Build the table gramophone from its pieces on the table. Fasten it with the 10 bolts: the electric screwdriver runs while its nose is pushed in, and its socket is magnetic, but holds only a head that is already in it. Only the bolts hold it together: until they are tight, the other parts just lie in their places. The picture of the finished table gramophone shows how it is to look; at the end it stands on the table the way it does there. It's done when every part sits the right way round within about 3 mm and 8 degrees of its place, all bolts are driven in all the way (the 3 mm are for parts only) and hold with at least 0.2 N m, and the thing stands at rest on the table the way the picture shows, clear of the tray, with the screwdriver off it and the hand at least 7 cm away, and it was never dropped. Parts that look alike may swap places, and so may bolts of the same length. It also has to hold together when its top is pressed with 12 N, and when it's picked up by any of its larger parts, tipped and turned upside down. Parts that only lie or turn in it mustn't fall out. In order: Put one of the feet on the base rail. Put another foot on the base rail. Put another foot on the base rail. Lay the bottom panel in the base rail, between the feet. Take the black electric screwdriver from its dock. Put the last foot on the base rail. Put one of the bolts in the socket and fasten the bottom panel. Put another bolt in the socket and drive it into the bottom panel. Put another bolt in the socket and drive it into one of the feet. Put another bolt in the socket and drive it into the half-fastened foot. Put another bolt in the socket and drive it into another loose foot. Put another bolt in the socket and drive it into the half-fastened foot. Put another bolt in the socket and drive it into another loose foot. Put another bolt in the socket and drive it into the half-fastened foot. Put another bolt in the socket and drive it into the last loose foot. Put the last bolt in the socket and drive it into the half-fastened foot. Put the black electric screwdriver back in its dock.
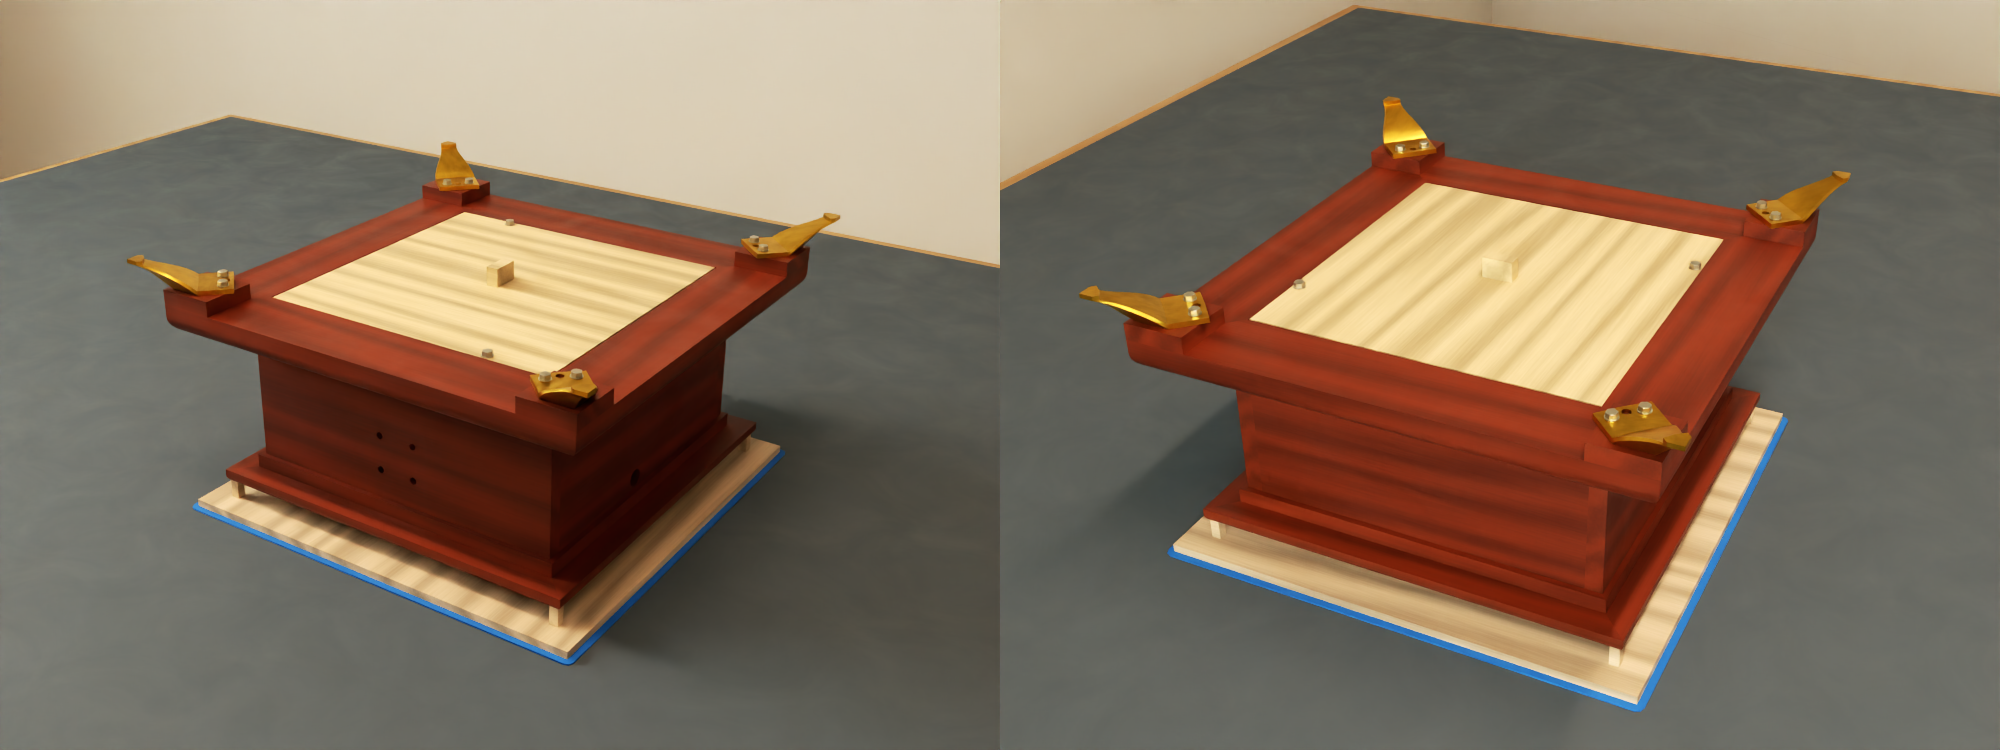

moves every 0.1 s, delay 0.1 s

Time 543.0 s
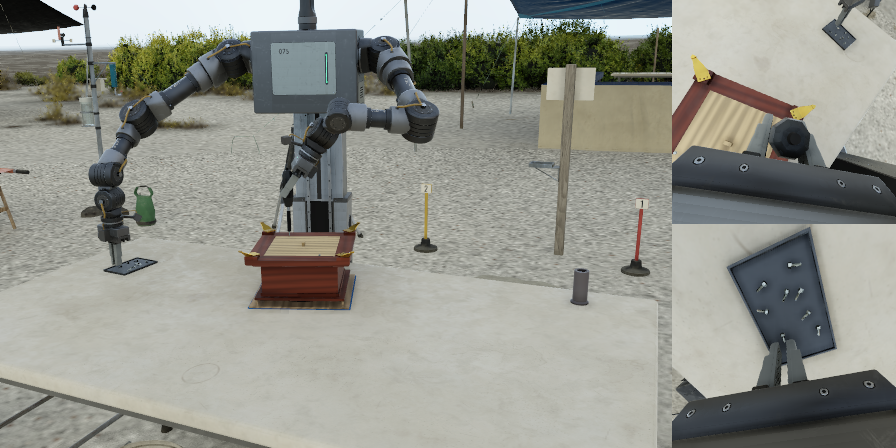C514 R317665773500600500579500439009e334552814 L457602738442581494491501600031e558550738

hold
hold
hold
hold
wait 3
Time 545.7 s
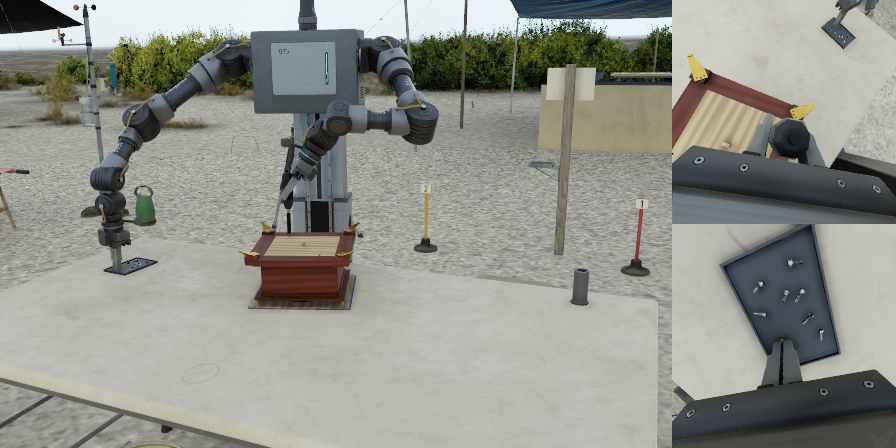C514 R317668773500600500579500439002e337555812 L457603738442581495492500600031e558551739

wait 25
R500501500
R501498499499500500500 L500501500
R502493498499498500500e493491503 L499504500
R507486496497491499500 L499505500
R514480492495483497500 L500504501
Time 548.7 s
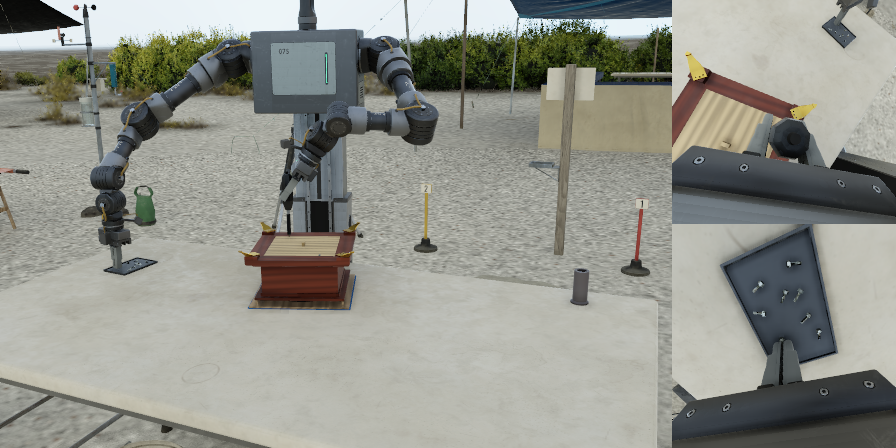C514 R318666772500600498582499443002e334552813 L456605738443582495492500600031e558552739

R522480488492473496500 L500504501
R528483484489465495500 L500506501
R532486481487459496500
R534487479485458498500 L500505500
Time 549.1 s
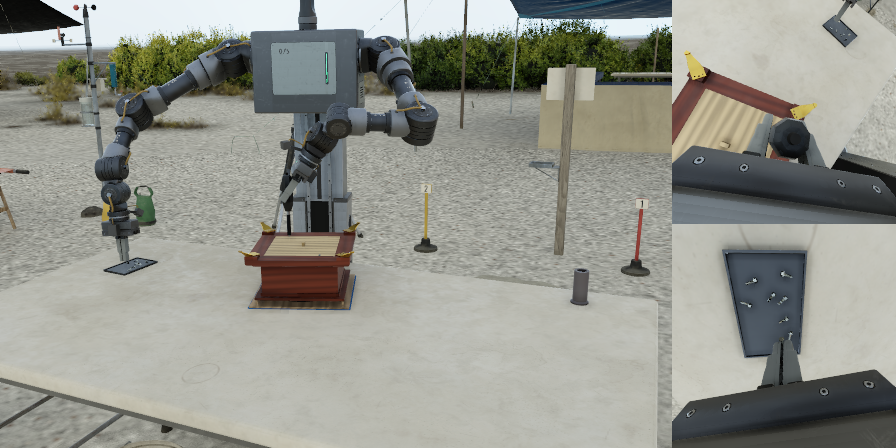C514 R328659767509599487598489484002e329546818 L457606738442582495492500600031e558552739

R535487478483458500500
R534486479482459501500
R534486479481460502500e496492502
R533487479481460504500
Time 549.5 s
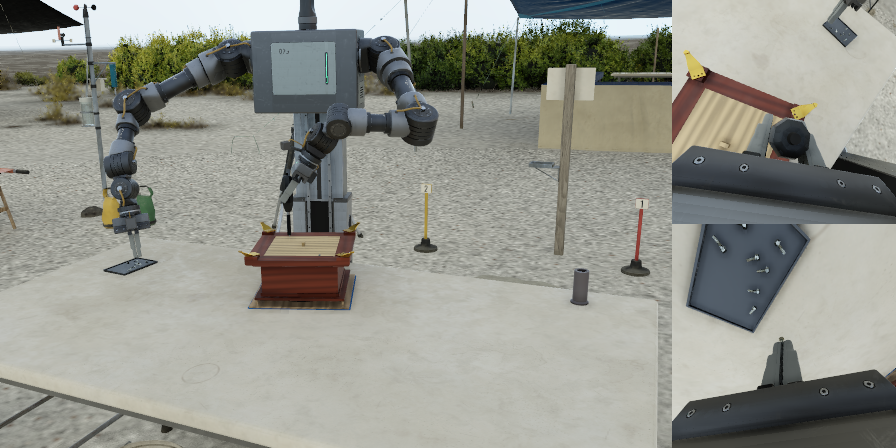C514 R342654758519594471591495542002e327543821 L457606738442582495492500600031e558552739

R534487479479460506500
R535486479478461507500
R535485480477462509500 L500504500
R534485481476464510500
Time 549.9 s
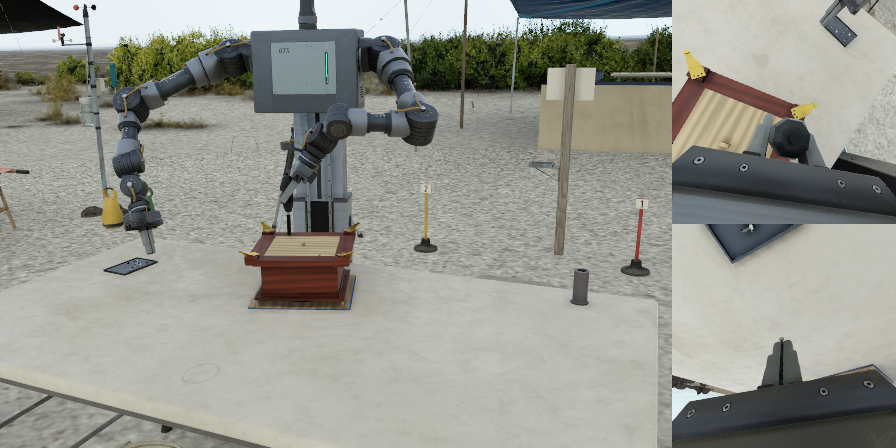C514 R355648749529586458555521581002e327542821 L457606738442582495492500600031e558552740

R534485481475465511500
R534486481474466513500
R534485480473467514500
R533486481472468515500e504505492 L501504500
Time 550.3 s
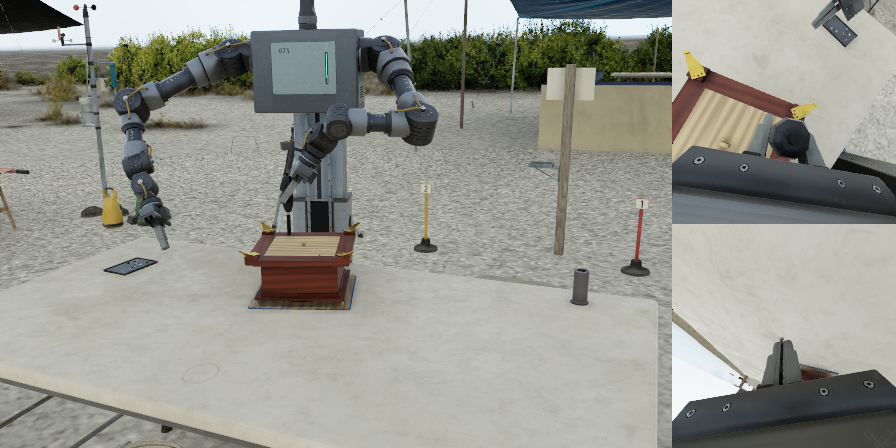C514 R369642741538575445508556582002e328543820 L457606738442582495492500600031e558552740

R533485482471470517500
R534485482470471518500 L500505500
R534484481469473519500
R533485481469474520500
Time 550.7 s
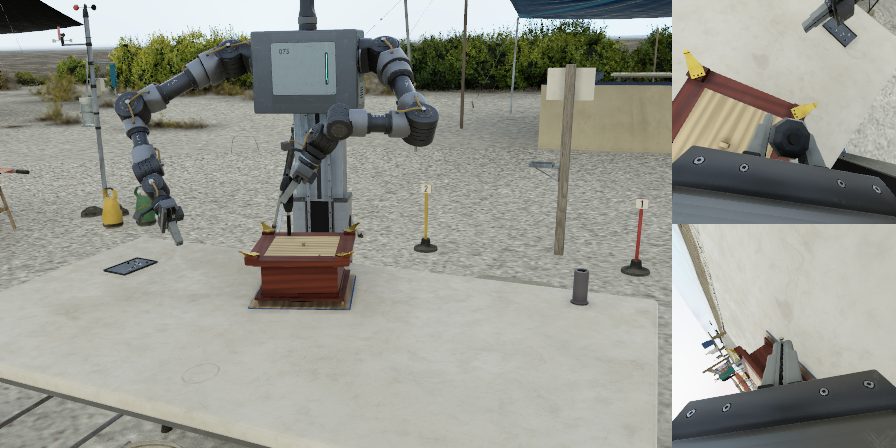C514 R382636734545561435463579548002e330546816 L457606738442582495492500600031e558553740

R532485481468476521500
R533485480467477522500 L500505500
R532485481467480523500e515512484
R533484481466482524500
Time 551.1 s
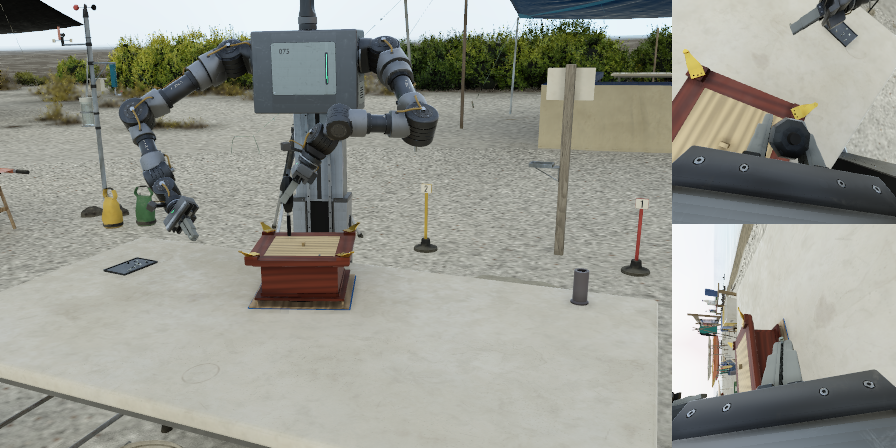C514 R395630726551545426431572496002e335551811 L457606738442582495492500600031e558553740

R532483482466484524500
R533484482465485525500 L500505501
R531485483466487524500
R530486484468489524500
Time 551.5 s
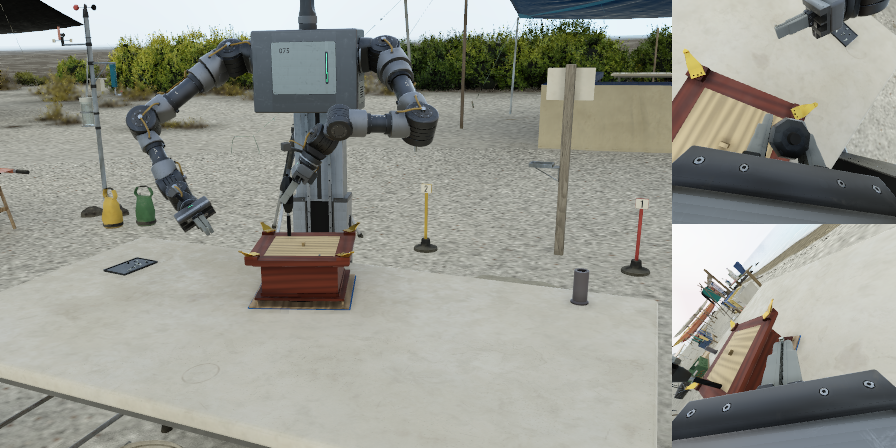C514 R408623719554527421417533455002e342557804 L457606738442582495492500600031e558553740

R525488487473492520500
R519491491481495514500
R510496495489498508500
hold
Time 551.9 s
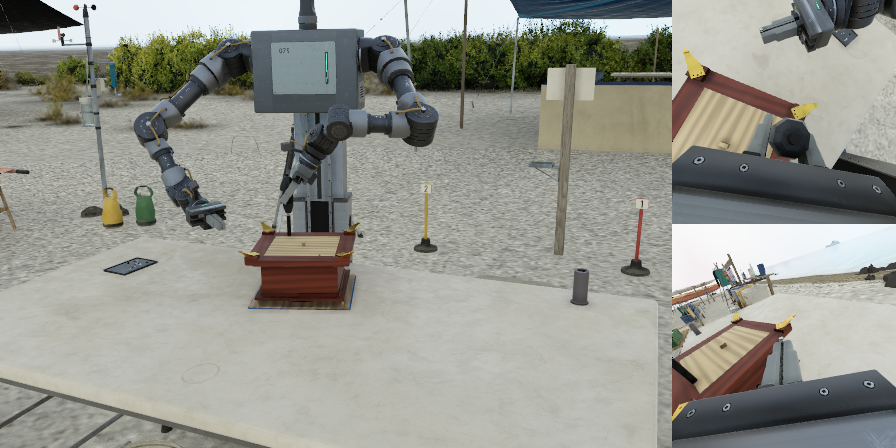C514 R416619715556516419418500443002e348561800 L457607738442581495492500600031e558553740

R500500500
hold
hold
L500504500
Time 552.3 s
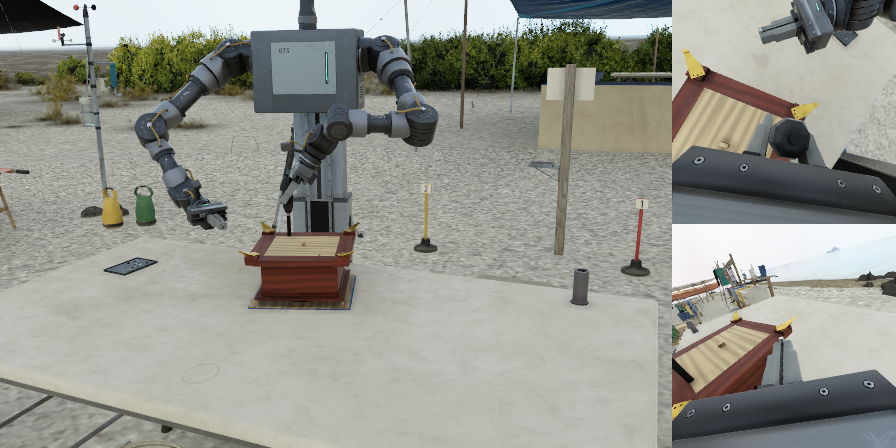C514 R416619715556516419418499443002e348561800 L457607738442582495492500600031e558553740

hold
L501505500
hold
hold
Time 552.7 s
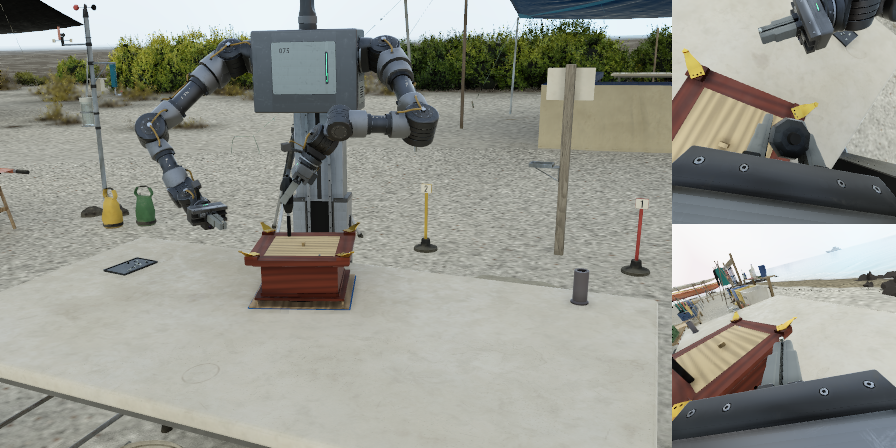C514 R416619715556516419418499443002e348561800 L457607738442581495492500600031e559553740

L500504501
hold
hold
hold
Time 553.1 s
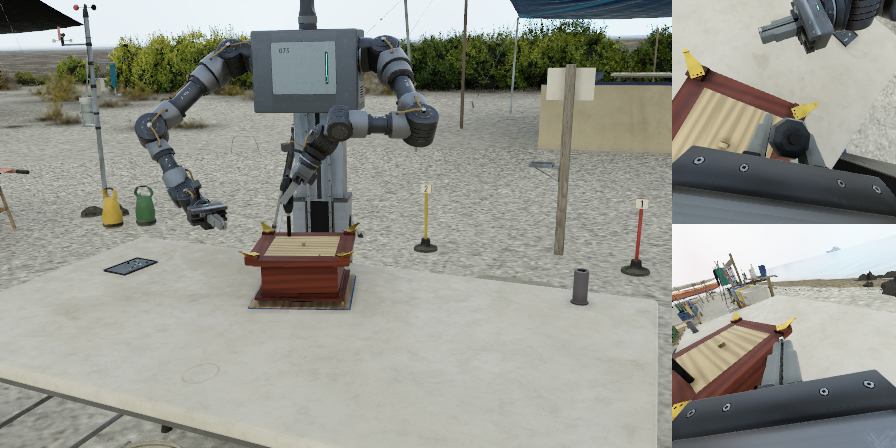C514 R416619715556516419418499443002e348561800 L457607738442581495491500600031e559553740

hold
hold
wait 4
L500502500
L500499500
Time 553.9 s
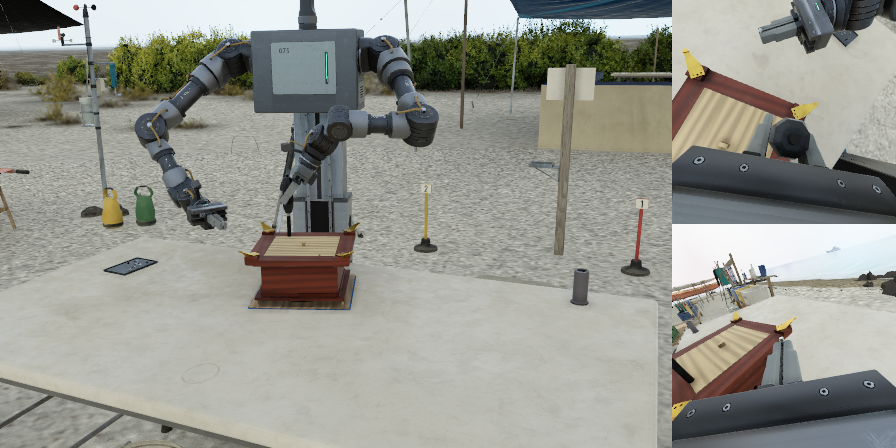C514 R416619715556516419418499443002e348561800 L457607738442581495492500600031e559553740

L500496500
L500494500
L500492500
L500489500
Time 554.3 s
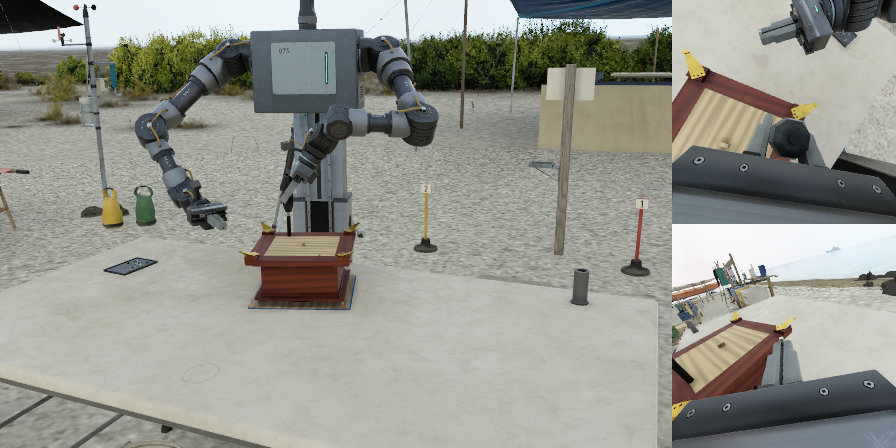C514 R416619715556516419418500443002e348561800 L457605738442582495492500600031e558552739

L500492501
L500494501
hold
hold
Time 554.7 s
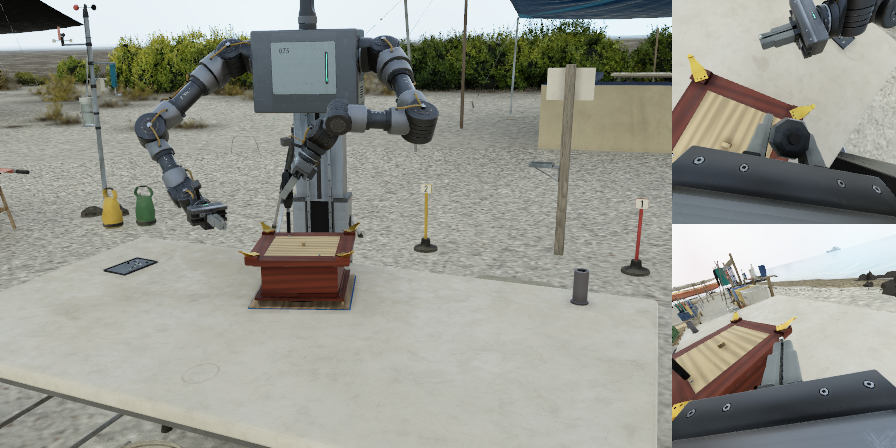C514 R416619715556516419418500443002e348561800 L456602738442581495492500600031e558550739

hold
hold
hold
hold
R500500500
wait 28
L498495499
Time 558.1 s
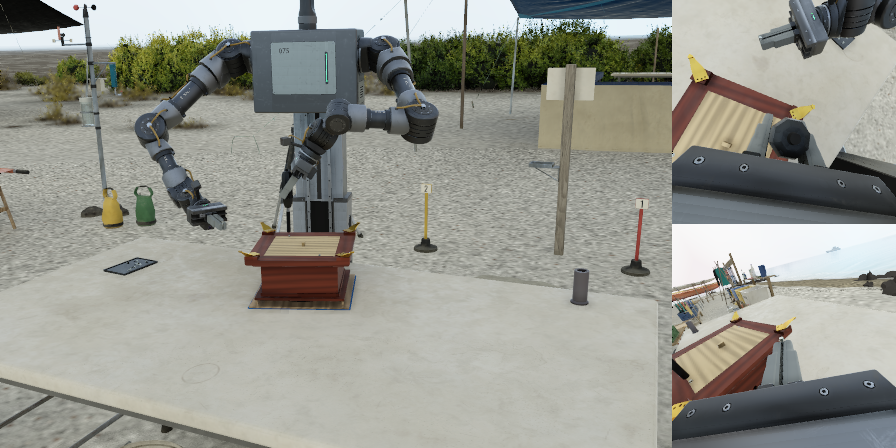C514 R416619715556516419418500443002e348561800 L456603738442581495492500600031e558550739

L495491497500499500500
L486484492500498500500
L475481487500497500500
L463479481500497500500
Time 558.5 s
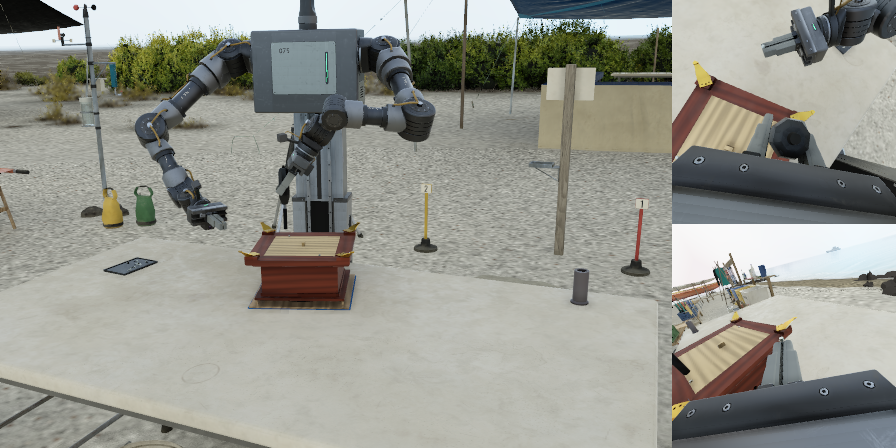C514 R416619715556516419418499443002e348561800 L451598735442581494489500599031e552547736

L456481477500496500500
L453481474500495500500
L453481474499495500500
L453480475499496500500e451477493
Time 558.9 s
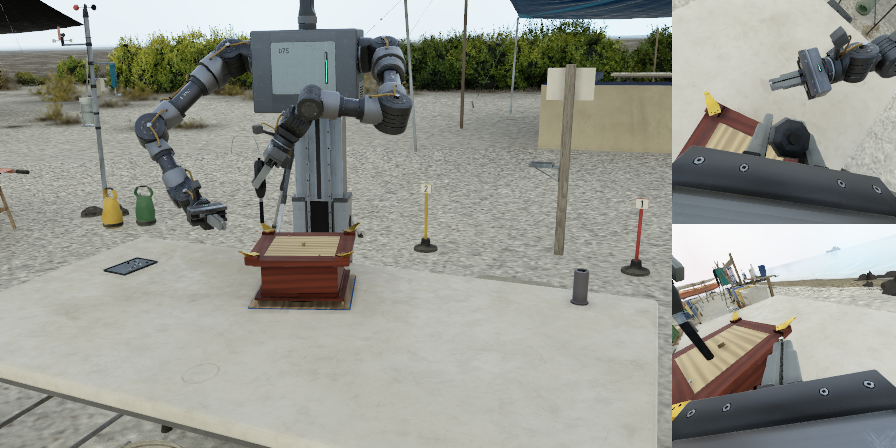C514 R415619715556516419418500443002e348561800 L433591725443582491484500599031e534541732

Re500498497 L453480476499496500500
L458482479499496500500
L464485483499496500500
L474492487500497500500
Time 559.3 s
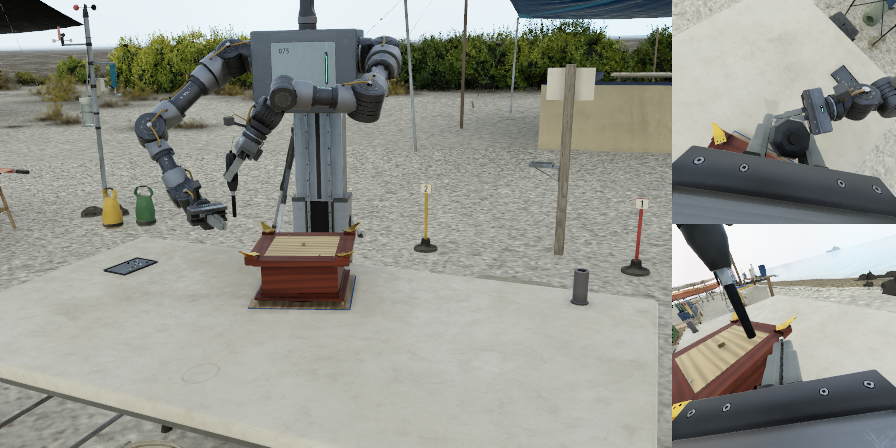C514 R415620715556516419418500443002e348560799 L416584717444582488479500598031e516532732

L483497491500498501500
L493501495
L498503498
L500503499
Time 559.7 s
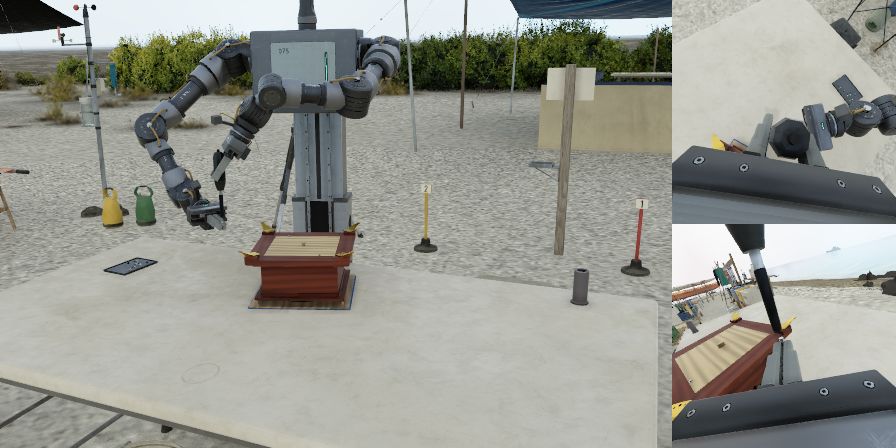C514 R416619715556516419418500443002e348560799 L411584714443581487477500597031e511531733

hold
hold
hold
hold
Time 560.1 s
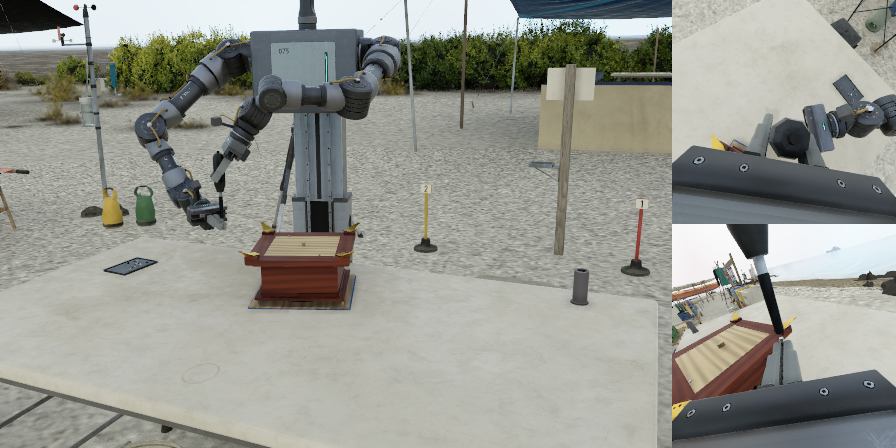C514 R416619715556516419418500443002e348560799 L411585714443581487477500597031e511532733

hold
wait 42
L501500500
L502502500
L502503500
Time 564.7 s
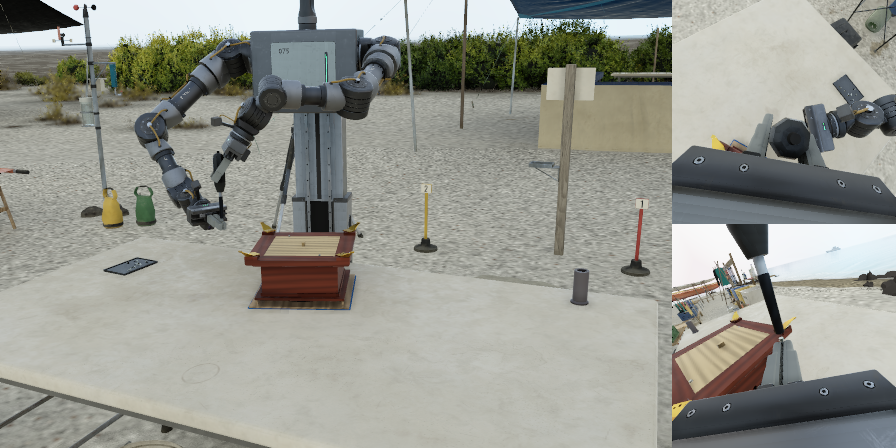C514 R416619715556516419418500443002e348560799 L411585714443581487477500597031e511532733

L501504500
L500503500
L500502501
L500501500
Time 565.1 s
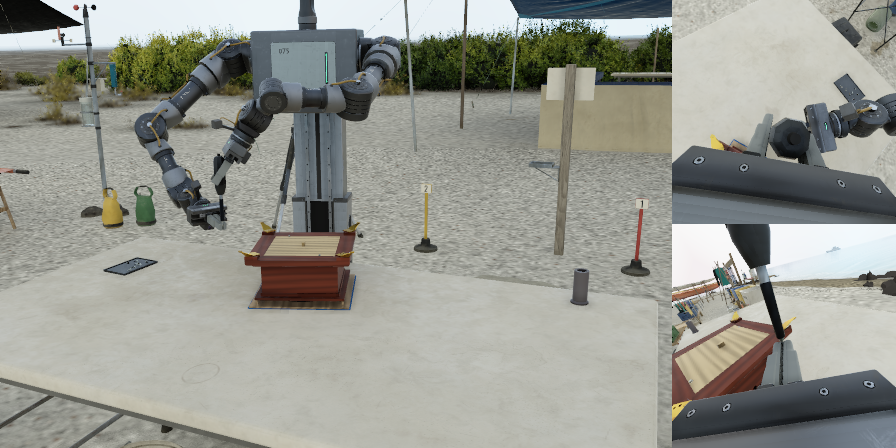C514 R416619715556516419418500443002e348560799 L411587714443581487477500597031e511533733

L500501500
L501501500500498500500
L502500500499495500500
L502499500499493500500
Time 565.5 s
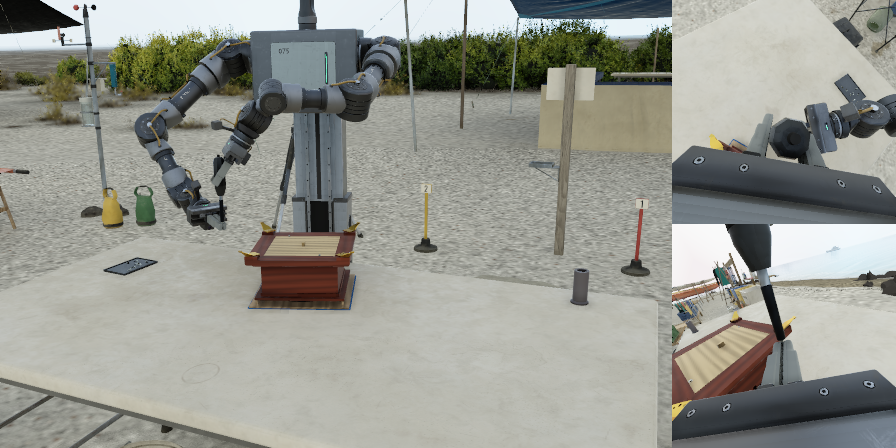C514 R416619715556516419418500443002e348560799 L411588714444581485474500597031e511534734

L501499501500492500500
L500499501500496500500
L499499501500503500500
L499499501500511500500
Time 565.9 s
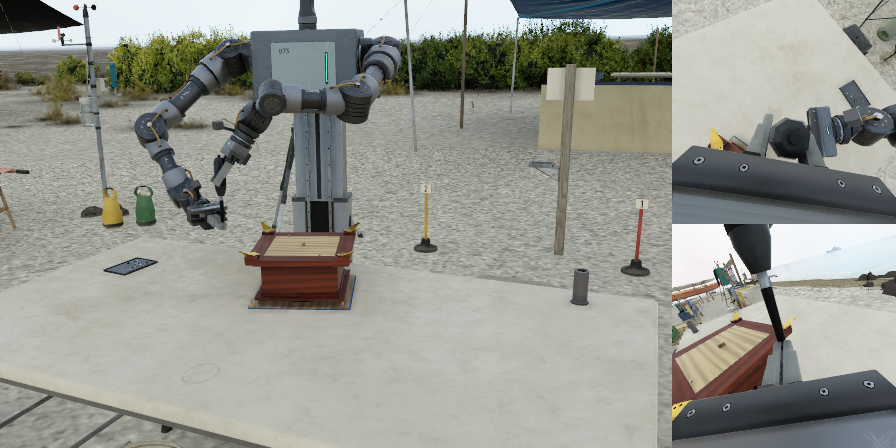C514 R415619715556516419418499443001e348560799 L411588714445581482470501595031e511534734

L500499501500516500500
L501499502500514500500
L501499501500506500500
L501499500500497500500
